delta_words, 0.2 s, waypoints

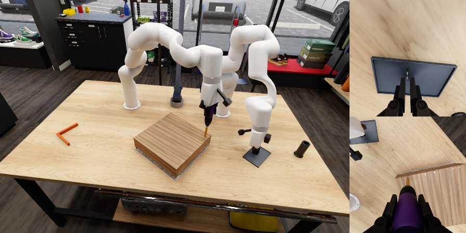R 181 519 694, 9 99 -11, -79 0 -61, 36. L 467 763 672, 13 98 -11, 65 0 76, 8. Camera 807, 2 63 78, 100 -3 0

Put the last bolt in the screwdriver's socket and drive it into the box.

R down 8 tipaway 0 close 36 L right 0 open 1
